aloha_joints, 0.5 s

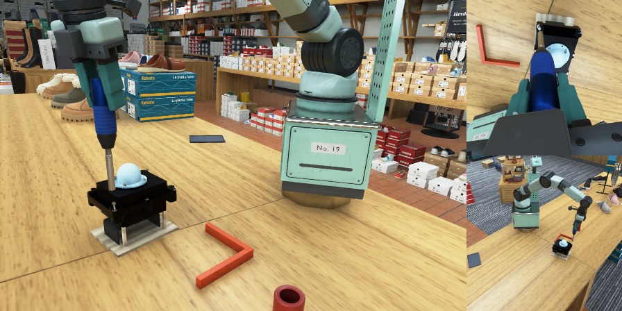R joints -43 48 12 65 -14 80 -20, 384 386 296, -6 -21 -98, 97 -24 0, 34. Camera 81 870 389, 17 -93 -32, -98 -19 4
[-0.753, 0.833, 0.212, 1.128, -0.242, 1.398, -0.348, 0.36]

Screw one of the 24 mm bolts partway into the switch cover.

[-0.772, 0.881, 0.211, 1.088, -0.246, 1.390, -0.335, 0.25]
